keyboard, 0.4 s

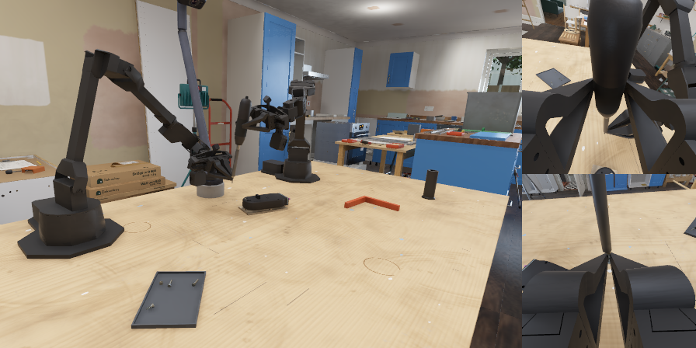R -83 217 856, 70 43 -58, -64 0 -77, 2. L -48 62 838, -79 26 -55, -60 -16 79, 32. Camera 337, 1 23 97, 100 -4 0

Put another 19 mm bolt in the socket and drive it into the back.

R> d1 q2 x2 L> a2 f2 w1 k1 e3 l1 x10
